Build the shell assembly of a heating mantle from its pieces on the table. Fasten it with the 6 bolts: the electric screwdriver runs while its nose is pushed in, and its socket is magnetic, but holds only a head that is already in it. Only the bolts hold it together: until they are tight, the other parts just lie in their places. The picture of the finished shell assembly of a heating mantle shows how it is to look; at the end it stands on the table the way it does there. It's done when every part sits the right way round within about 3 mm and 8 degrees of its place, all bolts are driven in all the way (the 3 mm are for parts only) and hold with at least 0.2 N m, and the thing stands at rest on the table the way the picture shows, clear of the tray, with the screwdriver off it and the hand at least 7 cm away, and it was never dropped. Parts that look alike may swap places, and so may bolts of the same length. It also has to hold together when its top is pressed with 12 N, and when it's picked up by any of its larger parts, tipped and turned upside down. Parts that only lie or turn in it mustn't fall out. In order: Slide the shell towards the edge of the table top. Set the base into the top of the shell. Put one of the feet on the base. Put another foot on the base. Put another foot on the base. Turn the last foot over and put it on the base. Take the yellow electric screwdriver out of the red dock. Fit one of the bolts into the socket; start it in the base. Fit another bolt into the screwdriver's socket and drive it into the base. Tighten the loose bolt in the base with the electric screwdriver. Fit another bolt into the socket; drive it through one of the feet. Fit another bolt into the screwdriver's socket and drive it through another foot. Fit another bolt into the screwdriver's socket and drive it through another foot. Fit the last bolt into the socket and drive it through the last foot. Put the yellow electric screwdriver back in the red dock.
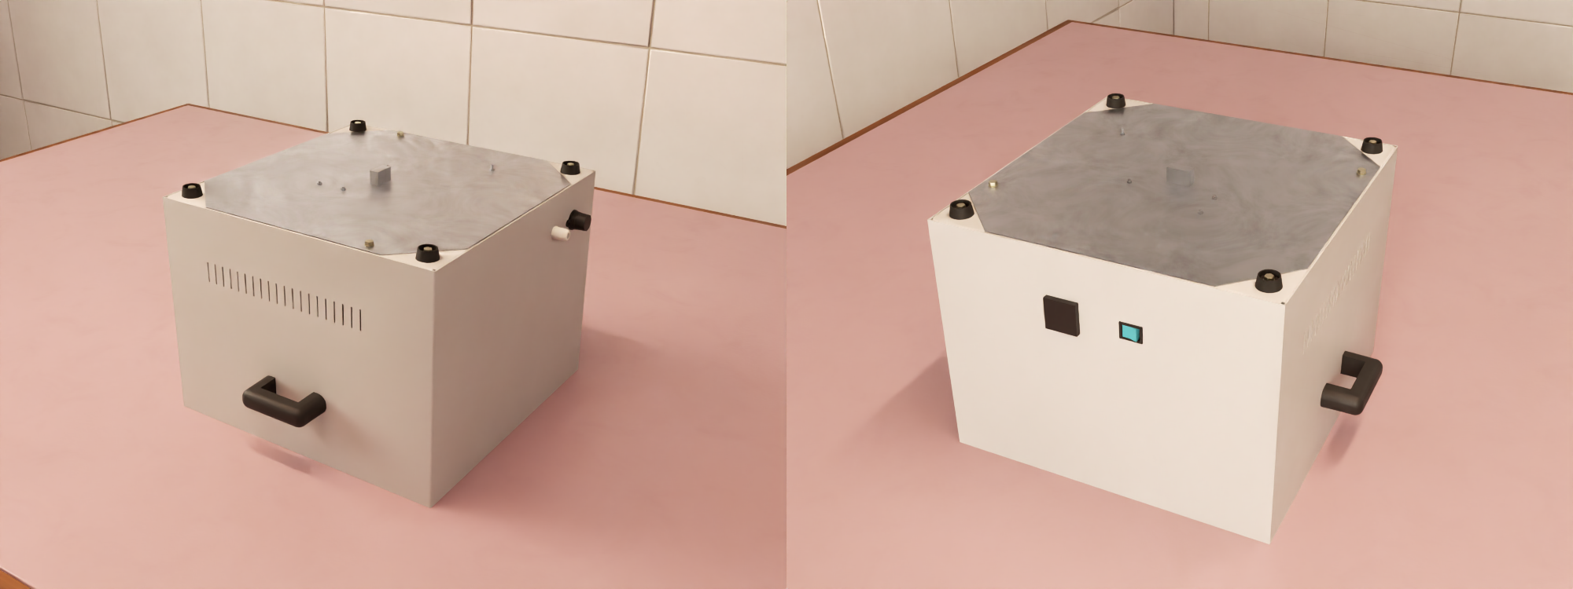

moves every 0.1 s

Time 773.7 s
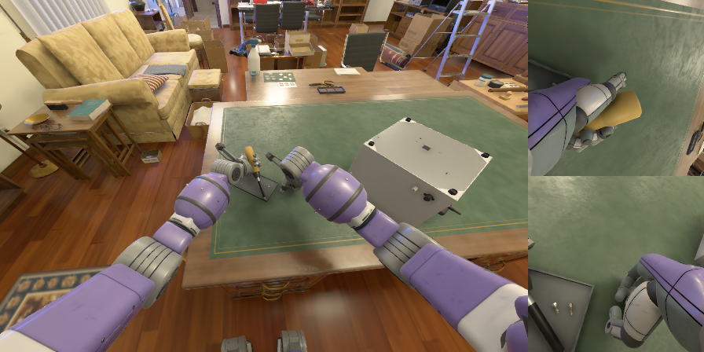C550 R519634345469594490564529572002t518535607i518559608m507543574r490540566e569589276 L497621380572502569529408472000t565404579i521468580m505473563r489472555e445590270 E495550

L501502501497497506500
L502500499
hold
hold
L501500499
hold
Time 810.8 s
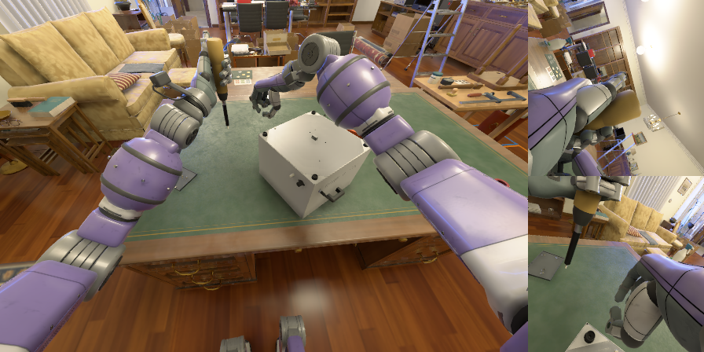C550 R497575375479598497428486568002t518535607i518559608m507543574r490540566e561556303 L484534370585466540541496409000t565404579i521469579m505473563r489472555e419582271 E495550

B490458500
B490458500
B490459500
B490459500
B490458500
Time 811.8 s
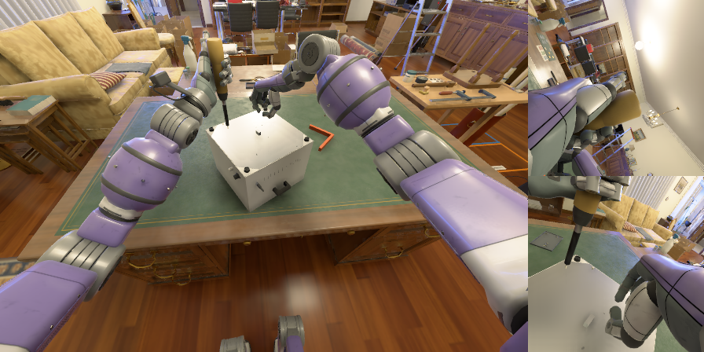C550 R498575375479598497428486568002t518535607i518559608m507543574r490540566e561556303 L484534370585466540541496409000t565404579i521469579m505473563r489472555e419582271 E495550

B491463500
B491464500
B492465500
B492466500
B492467500
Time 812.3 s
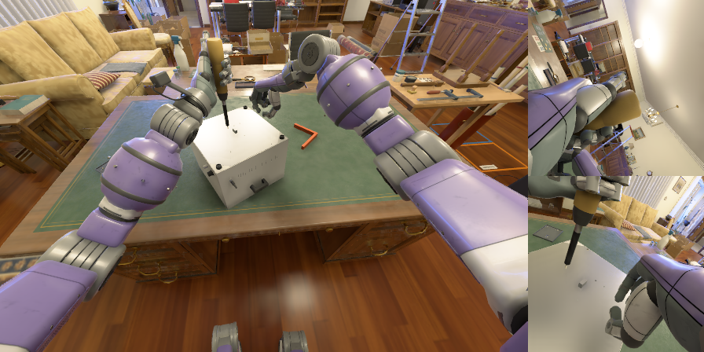C550 R497575375479598497428486568002t518535607i518559608m507543574r490540566e561556303 L484534370585466540541496409000t565404579i521469579m505473563r489472555e419582271 E495550

B493469500
B493470500
B493471500
B494473500
B494475500
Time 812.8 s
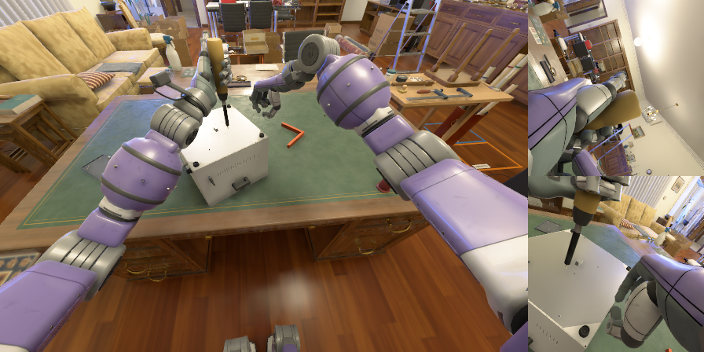C550 R497575375479598497428486568002t518535607i518559608m507543574r490540566e562556303 L484534370585466540541496409000t565404579i521469579m505473563r489472555e419582271 E495550

B495478500
B495479500
B495480500
B496482500
B497485500
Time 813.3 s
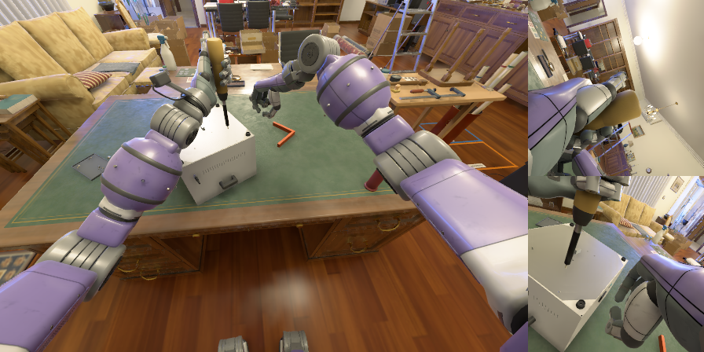C550 R497575375479598497428486568002t518535607i518559608m507543574r490540566e562556303 L484534370585466540541496409000t565404579i521469579m505473563r489472555e420582271 E495550

B497487500
B497489500
B498491500
B498493499
B499495500
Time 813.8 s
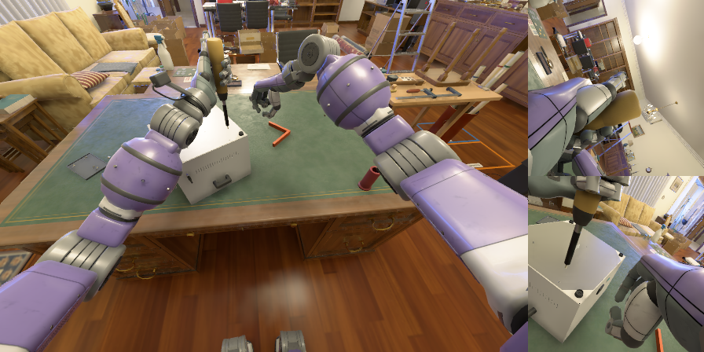C550 R497575375479598497428486568002t518535607i518559608m507543574r490540566e563556303 L484534370585466540541496409000t565404579i521469579m505473563r489472555e420582271 E495550

B499497500
hold
hold
hold
hold
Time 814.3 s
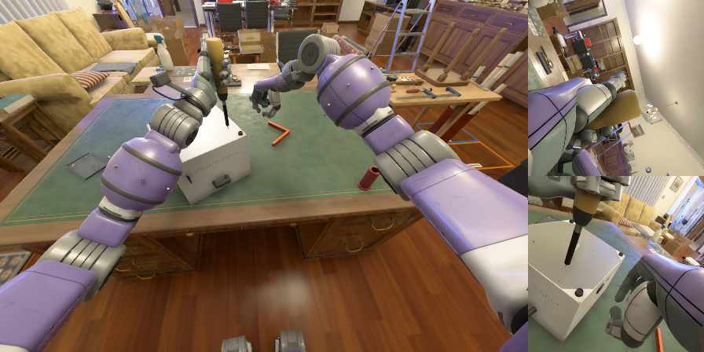C550 R498575375479598497428486568002t518535607i518559608m507543574r490540566e563556303 L484534370585466540541496409000t565404579i521469579m505473563r489472555e421582271 E495550

hold
hold
hold
hold
hold
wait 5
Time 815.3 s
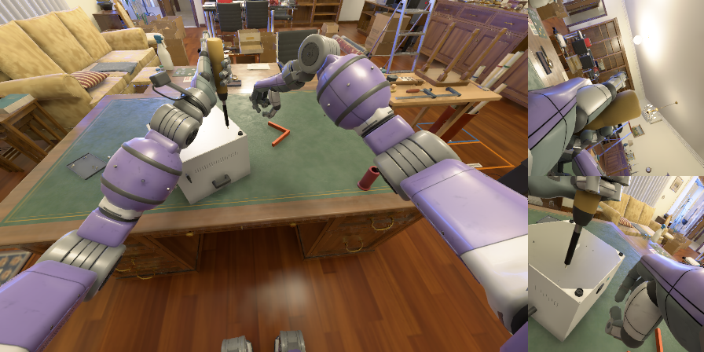C550 R497575375479598497428486568002t518535607i518559608m507543574r490540566e563556303 L484534370585466540541496409000t565404579i521469579m505473563r489472555e421582271 E495550

E504496
E520480
E541458
E553446
E544454
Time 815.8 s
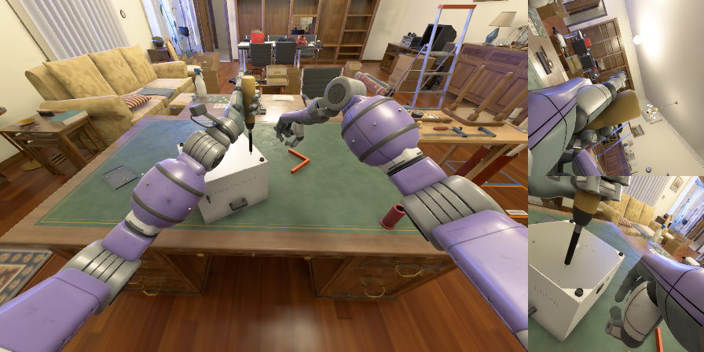C541 R520578372479598501440486578002t518535607i518559608m507543574r490540566e573559290 L506537369590466527527496404000t565404579i521469579m505473563r489472555e428585281 E504541

hold
hold
hold
hold
hold
hold
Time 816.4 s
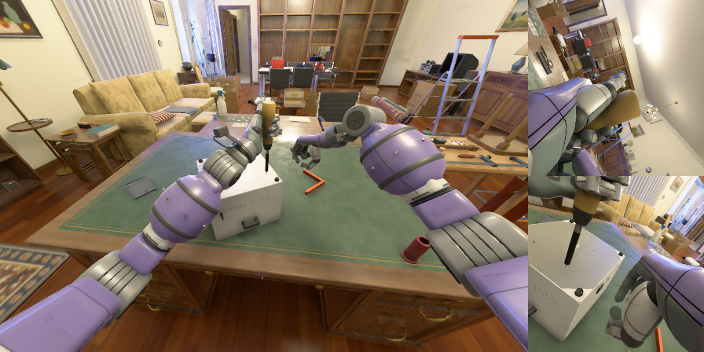C537 R528579369479598502445486582002t518535607i518559608m507543574r490540566e577560284 L514538367592466521521496402000t565404579i521469579m505473563r489472555e431587284 E507538

hold
hold
hold
hold
hold
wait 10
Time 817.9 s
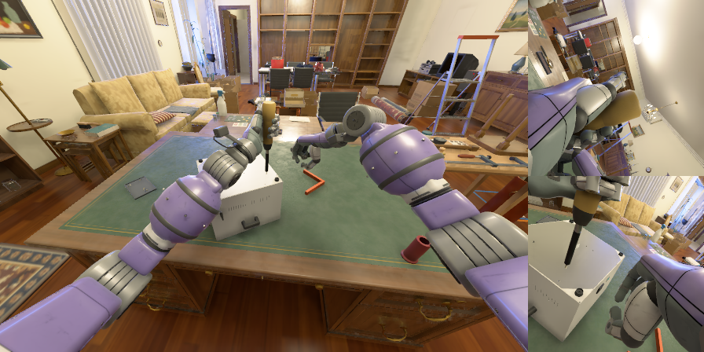C537 R528579369479598502445486582002t518535607i518559608m507543574r490540566e577560284 L514538367592466521521496402000t565404579i521469579m505473563r489472555e431587284 E507538

hold
hold
hold
hold
hold
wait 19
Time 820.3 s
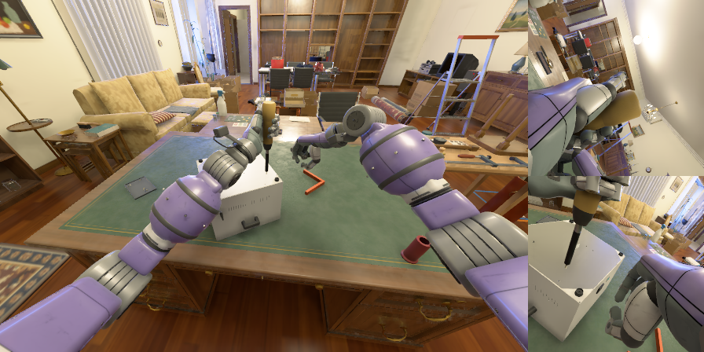C537 R528579369479598502445486582002t518535607i518559608m507543574r490540566e577560284 L514538367592466521521496402000t565404579i521469579m505473563r489472555e431587284 E507538

hold
hold
hold
hold
hold
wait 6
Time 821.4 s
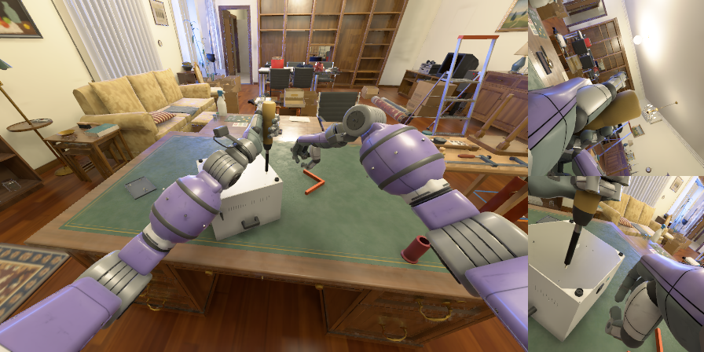C537 R528579369479598502445486582002t518535607i518559608m507543574r490540566e577560284 L514538367592466521521496402000t565404579i521469579m505473563r489472555e431587284 E507538

hold
hold
hold
hold
hold
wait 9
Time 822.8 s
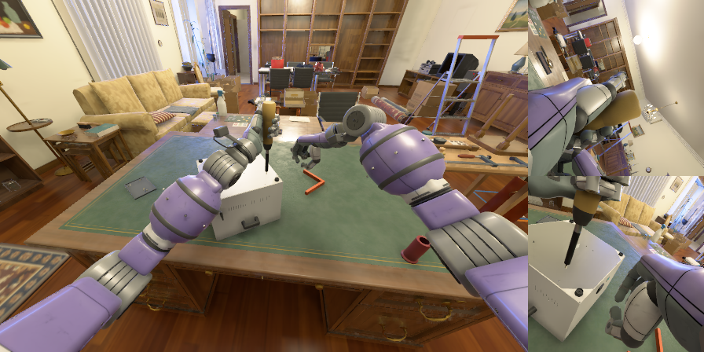C537 R528579369479598502445486582002t518535607i518559608m507543574r490540566e577560284 L514538367592466521521496402000t565404579i521469579m505473563r489472555e431587284 E507538

hold
hold
hold
hold
hold
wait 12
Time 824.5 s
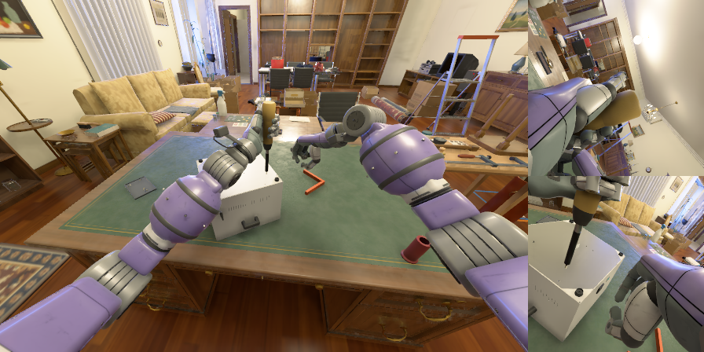C537 R528579369479598502445486582002t518535607i518559608m507543574r490540566e577560284 L514538367592466521521496402000t565404579i521469579m505473563r489472555e431587284 E507538

hold
hold
hold
hold
hold
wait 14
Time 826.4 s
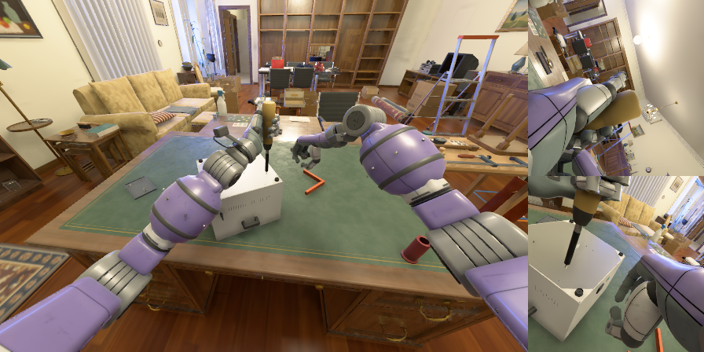C537 R528579369479598502445486582002t518535607i518559608m507543574r490540566e577560284 L514538367592466521521496402000t565404579i521469579m505473563r489472555e431587284 E507538

hold
hold
hold
hold
hold
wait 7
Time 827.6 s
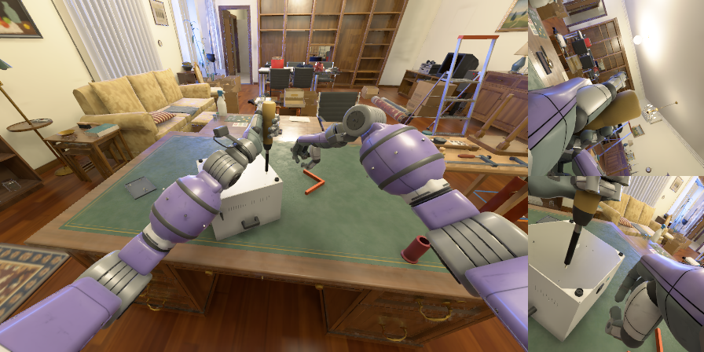C537 R528579369479598502445486582002t518535607i518559608m507543574r490540566e577560284 L514538367592466521521496402000t565404579i521469579m505473563r489472555e431587284 E507538

hold
hold
hold
hold
hold
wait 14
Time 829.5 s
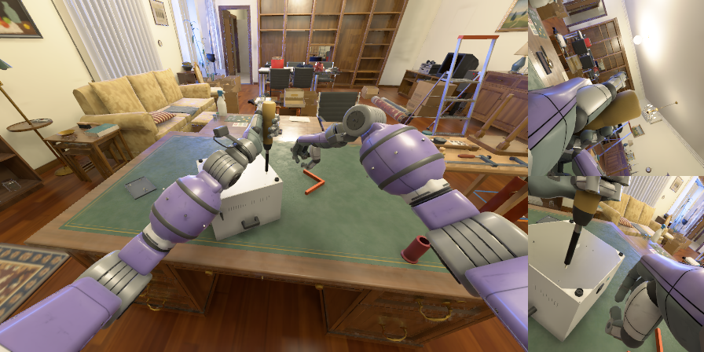C537 R528579369479598502445486582002t518535607i518559608m507543574r490540566e577560284 L514538367592466521521496402000t565404579i521469579m505473563r489472555e431587284 E507538

hold
hold
hold
hold
hold
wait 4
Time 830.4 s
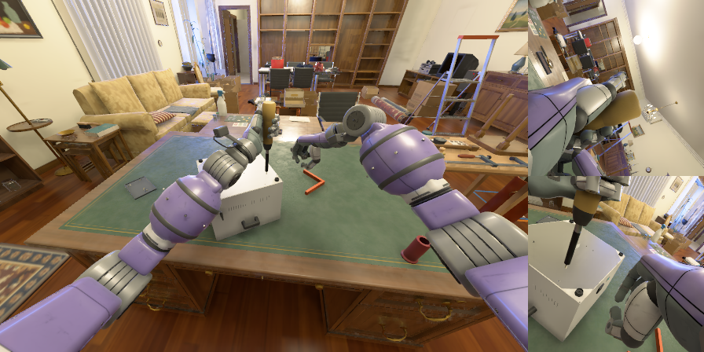C537 R528579369479598502445486582002t518535607i518559608m507543574r490540566e577560284 L514538367592466521521496402000t565404579i521469579m505473563r489472555e431587284 E507538

hold
hold
hold
hold
hold
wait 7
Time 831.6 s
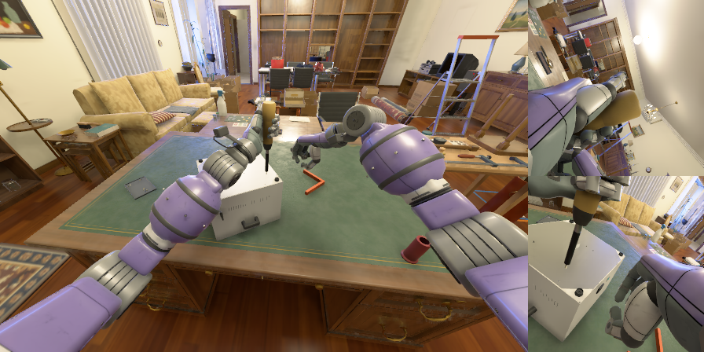C537 R528579369479598502445486582002t518535607i518559608m507543574r490540566e577560284 L514538367592466521521496402000t565404579i521469579m505473563r489472555e431587284 E507538

hold
hold
hold
hold
hold
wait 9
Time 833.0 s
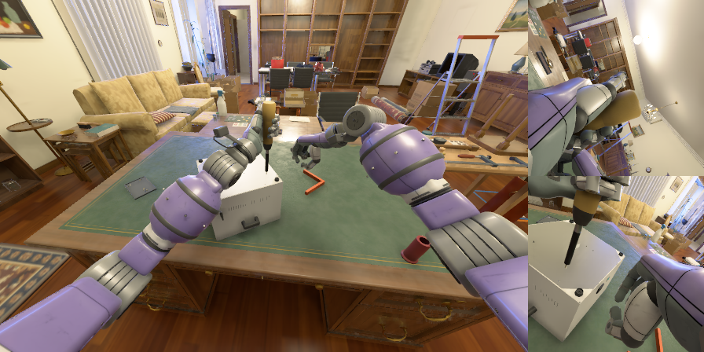C537 R528579369479598502445486582002t518535607i518559608m507543574r490540566e577560284 L514538367592466521521496402000t565404579i521469579m505473563r489472555e431587284 E507538

hold
hold
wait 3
L500502499
L498508497501500500500
L496513496501500499500
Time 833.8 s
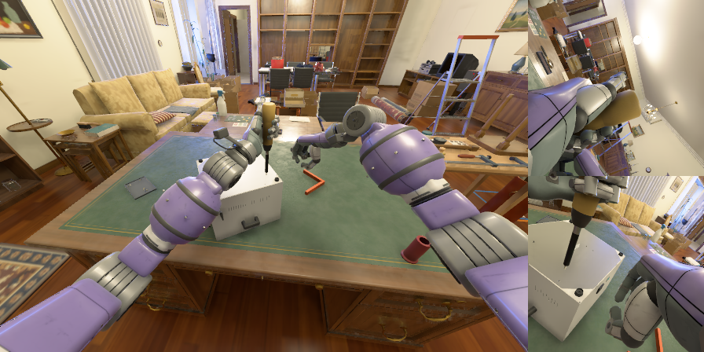C537 R528579369479598502445486582002t518535607i518559608m507543574r490540566e577560284 L514540367592466521521496402000t565404579i521469579m505473563r489472555e431588283 E507538

L495516496501500499500
L496514497501500499500
L498511499
L500506499
hold
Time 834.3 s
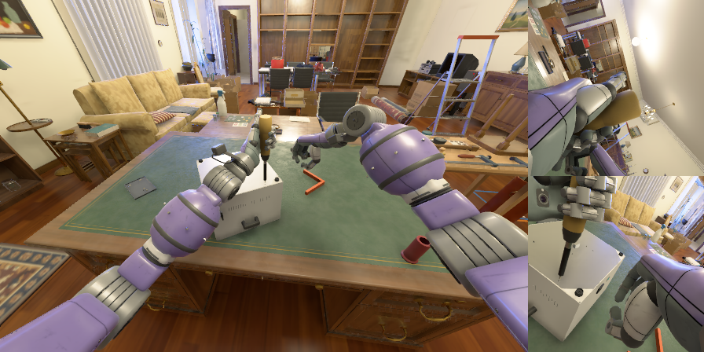C537 R528579369479598502445486582002t518535607i518559608m507543574r490540566e577560284 L512546366591464520521497402000t565404579i521469579m505473563r489472555e431591279 E507538

L500500500
hold
hold
hold
hold
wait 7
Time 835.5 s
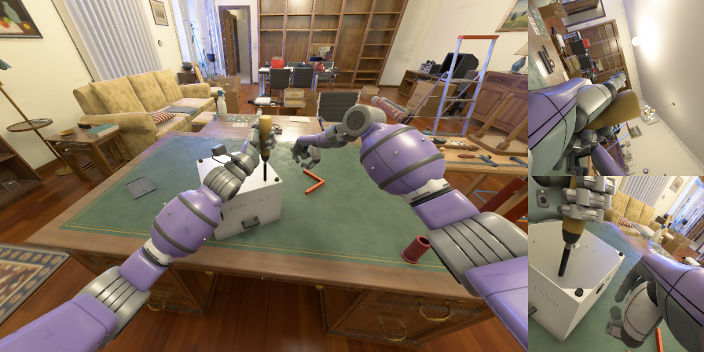C537 R528579369479598502445486582002t518535607i518559608m507543574r490540566e577560284 L512546366591464520521497402000t565404579i521469579m505473563r489472555e431591279 E507538

hold
hold
hold
hold
hold
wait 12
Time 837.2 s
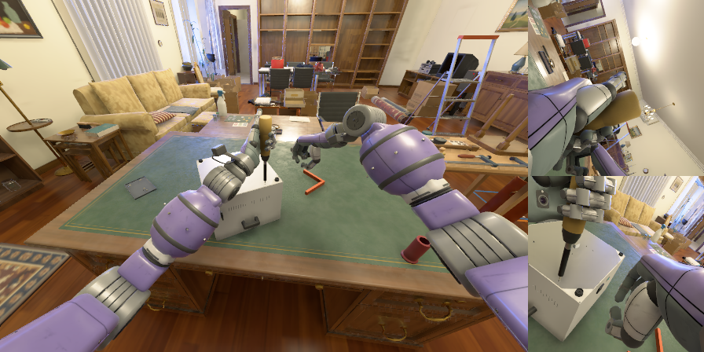C537 R528579369479598502445486582002t518535607i518559608m507543574r490540566e577560284 L512546366591464520521497402000t565404579i521469579m505473563r489472555e431591279 E507538

hold
hold
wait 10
L500500499
L501501499
hold
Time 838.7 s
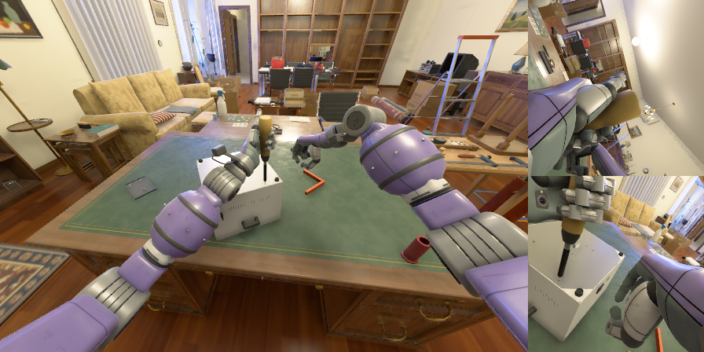C537 R528579369479598502445486582002t518535607i518559608m507543574r490540566e577560284 L512547365591464520521497402000t565404579i521469579m505473563r489472555e431592279 E507538

L501502500
L500502500
L500502500
L500501500
L500501500
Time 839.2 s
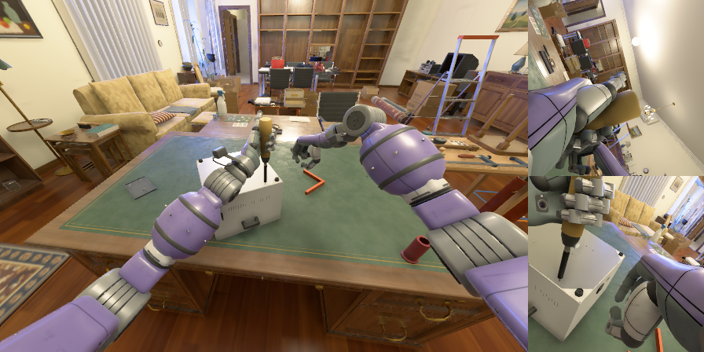C537 R528579369479598502445486582002t518535607i518559608m507543574r490540566e577560284 L512548366591464520521497402000t565404579i521469579m505473563r489472555e431592279 E507538

hold
hold
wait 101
L500500500
L501502499
L501503499
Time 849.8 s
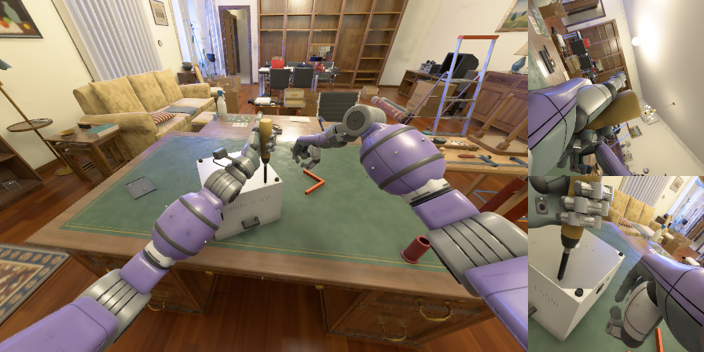C537 R528579369479598502445486582002t518535607i518559608m507543574r490540566e577560284 L513549365591464520521497402000t565404579i521469579m505473563r489472555e431592278 E507538

L501503500
L500502500
hold
L500501499500500500500r500499497
hold
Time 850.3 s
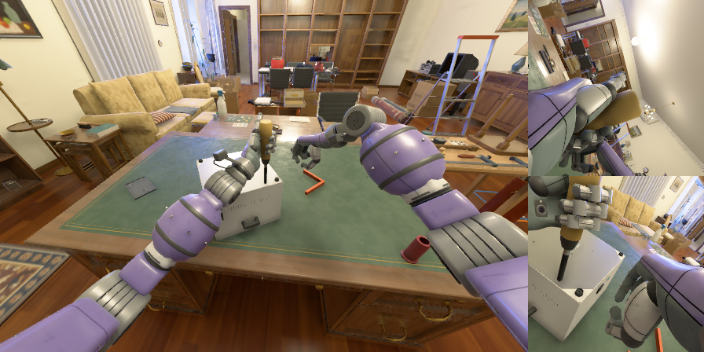C537 R528579369479598502445486582002t518535607i518559608m507543574r490540566e577560284 L513549365591464520521498402000t565404579i521469579m505473563r489473555e431593278 E507538

hold
hold
hold
Le505504497
hold
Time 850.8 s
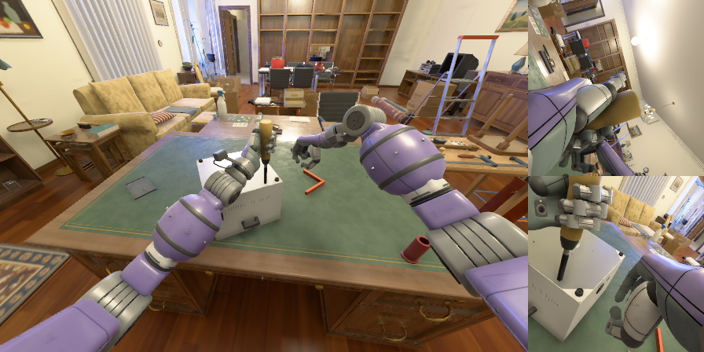C537 R528579369479598502445486582002t518535607i518559608m507543574r490540566e577560284 L513549365591464520521498402000t565404579i521469579m505473563r489473555e432593278 E507538

hold
hold
hold
hold
L500502500
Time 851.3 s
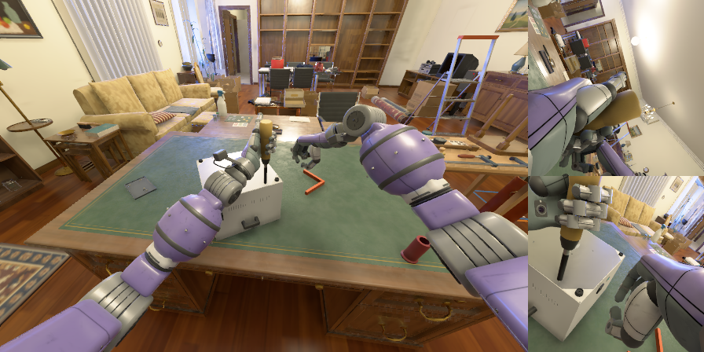C537 R528579369479598502445486582002t518535607i518559608m507543574r490540566e577560284 L513549365591464520521498402000t565404579i521469579m505473563r489473555e432593277 E507538

hold
L501502500
hold
hold
hold
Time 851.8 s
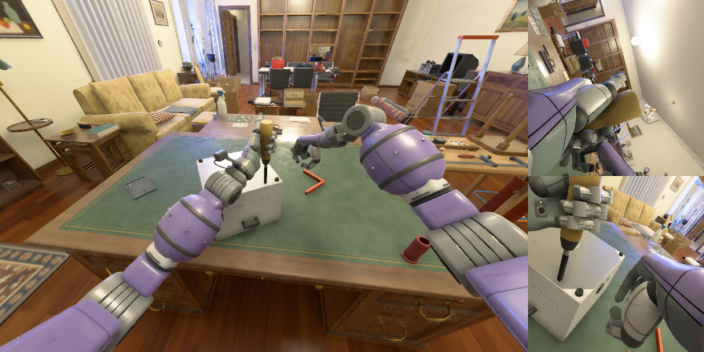C537 R528579369479598502445486582002t518535607i518559608m507543574r490540566e577560284 L513549365591465520521498402000t566404579i521469579m505473563r489473555e432593277 E507538

hold
hold
Li501500493
hold
hold
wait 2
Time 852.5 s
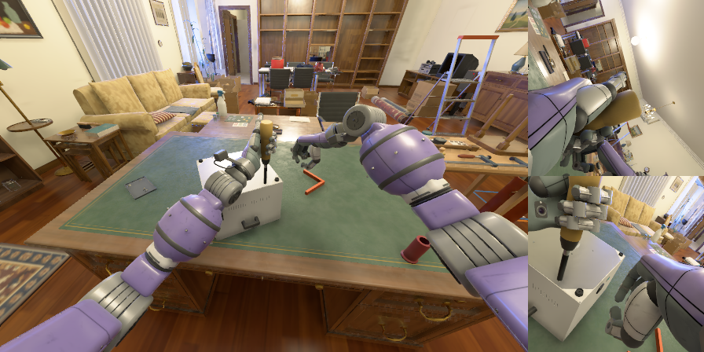C537 R528579369479598502445486582002t518535607i518559608m507543574r490540566e577560284 L513549365591465520521498402000t566404579i521469579m505473563r489473555e432593278 E507538

Le509505496
hold
hold
hold
hold
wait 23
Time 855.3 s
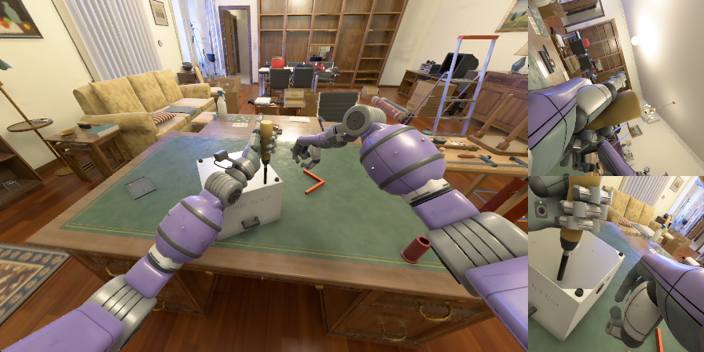C537 R528579369479598502445486582002t518535607i518559608m507543574r490540566e577560285 L513550365591465520521498402000t566404579i521469579m505473563r489473555e434594277 E507538

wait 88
L500502500
L500503500
hold
hold
L501503501
hold
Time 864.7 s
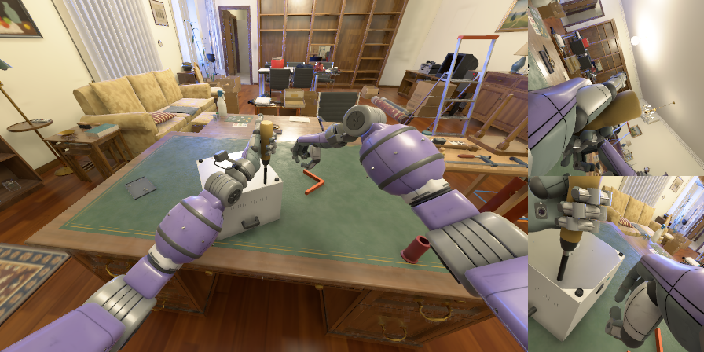C537 R528579369479598502445486582002t518535607i518559608m507543574r490540566e577560285 L513550365592465520521498402000t566404579i521469579m505473563r489473555e434594277 E507538

hold
hold
L500503500
hold
L501503500r500498496
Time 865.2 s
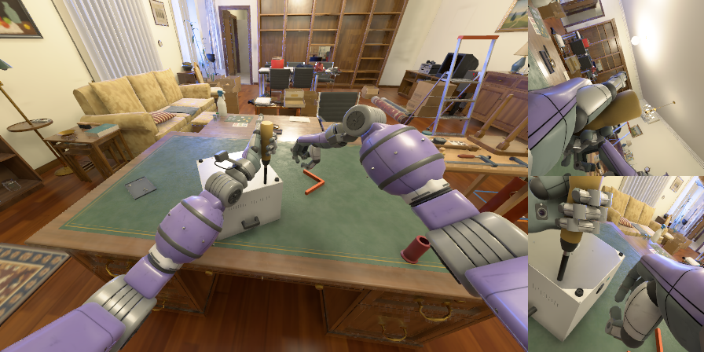C537 R528579369479598502445486582002t518535607i518559608m507543574r490540566e577560285 L513550365592465520521498402000t566404579i521469579m505473563r489473555e434594277 E507538

hold
hold
hold
L500503501
hold
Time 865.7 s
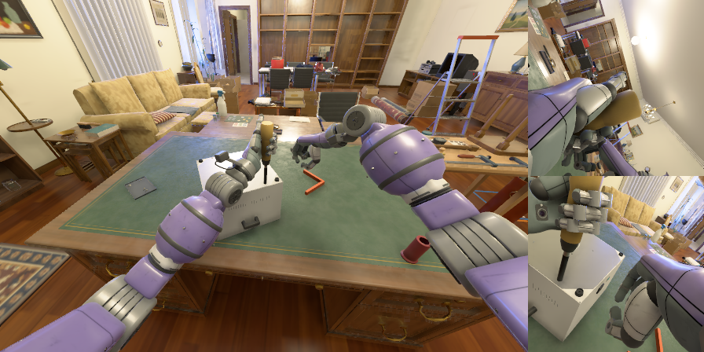C537 R528579369479598502445486582002t518535607i518559608m507543574r490540566e577560285 L513550365592465520521498402000t566404579i521469579m505473563r489473554e434594277 E507538

hold
hold
hold
hold
L500503500
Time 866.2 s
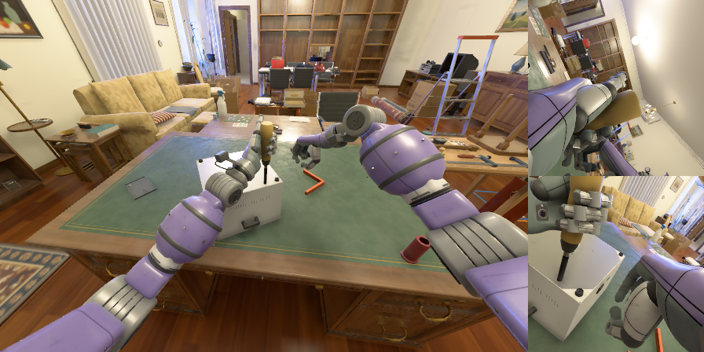C537 R528579369479598502445486582002t518535607i518559608m507543574r490540566e577560285 L513550366592465520521498402000t566404579i521469579m505473563r489473554e434594277 E507538

hold
hold
hold
hold
hold
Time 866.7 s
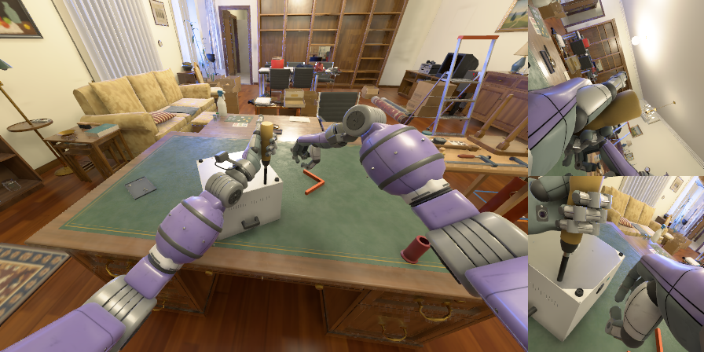C537 R528579369479598502445486582002t518535607i518559608m507543574r490540566e577560285 L513551366592465520521498402000t566404579i521469579m505473563r489473554e434594277 E507538

hold
hold
Le515509492
hold
hold
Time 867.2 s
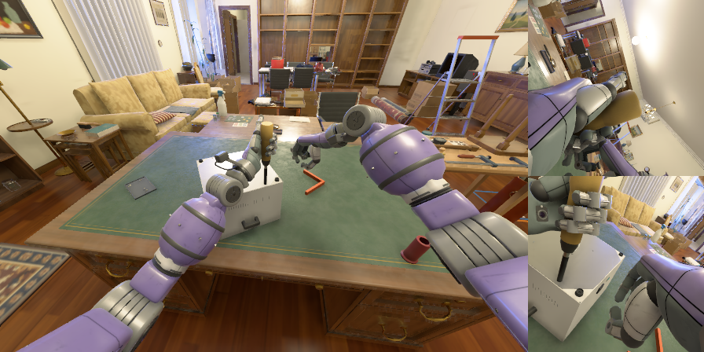C537 R528579369479598502445486582002t518535607i518559608m507543574r490540566e577560285 L513551365592465520520498402000t566404579i521469579m505473563r489473554e438596275 E507538

hold
hold
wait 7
L500503500
hold
hold
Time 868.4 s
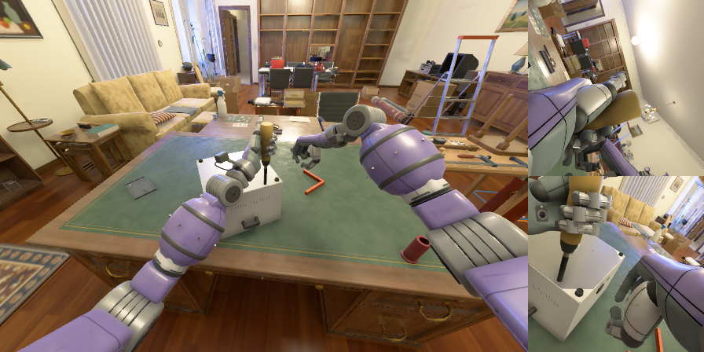C537 R528579369479598502445486582002t518535607i518559608m507543574r490540566e577560285 L513551365592465520521498402000t566404579i521469579m505473563r489473554e438596275 E507538

L501503500
hold
hold
L500503500
hold
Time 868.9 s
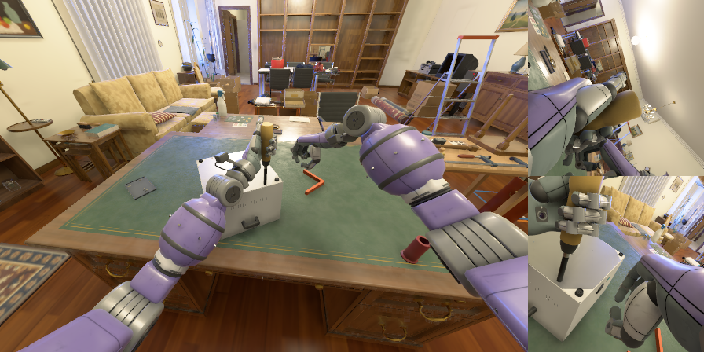C537 R528579369479598502445486582002t518535607i518559608m507543574r490540566e577560285 L513551365592465520521498402000t566404579i521469578m505473563r489473554e438596275 E507538

L500503500
hold
hold
L500504501
hold
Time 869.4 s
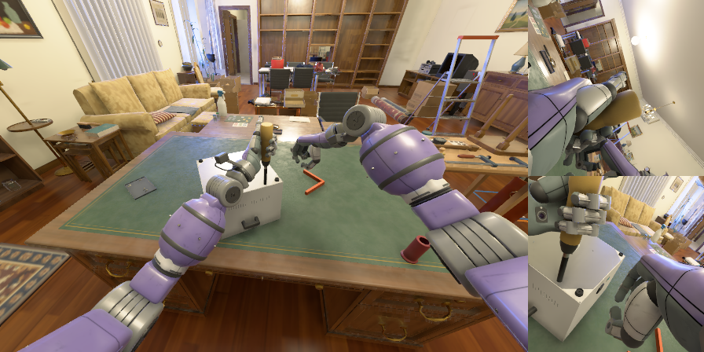C537 R528579369479598502445486582002t518535607i518559608m507543574r490540566e577560285 L513551365592465520521498402000t566404579i521469578m505473563r489473554e437596275 E507538

L501503500
hold
L501503500
hold
hold
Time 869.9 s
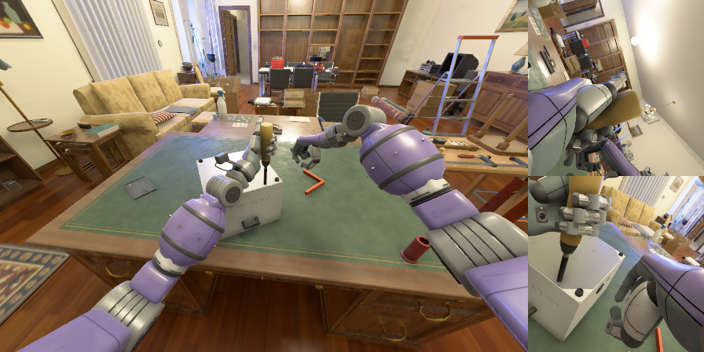C537 R528579369479598502445486582002t518535607i518559608m507543574r490540566e577560285 L513551365592465520521498402000t566405579i521469578m505473563r489473554e437596275 E507538

hold
L501504500
hold
hold
hold
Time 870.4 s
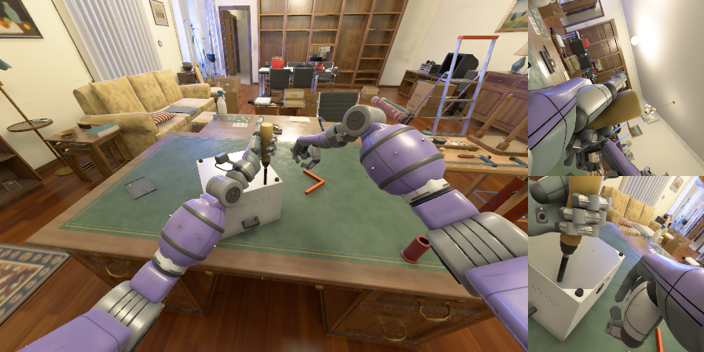C537 R528579369479598502445486582002t518535607i518559608m507543574r490540566e577560285 L513551365592465520521498402000t566405579i521469578m505473563r489473554e437596275 E507538

hold
hold
hold
hold
hold
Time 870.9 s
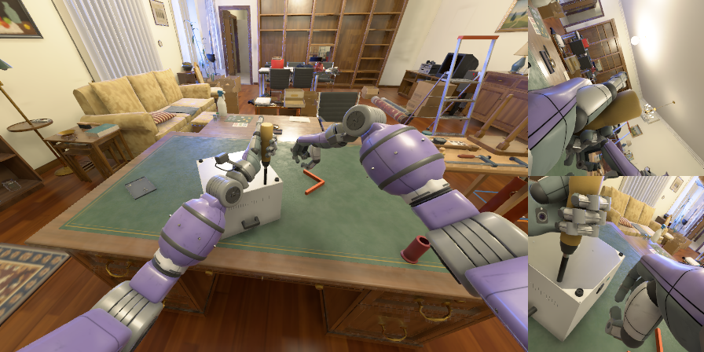C537 R528579369479598502445486582002t518535607i518559608m507543574r490540566e577560285 L513551365592465520521498402000t566405579i521469578m505473563r489473554e437596275 E507538

Le514508493
hold
hold
hold
hold
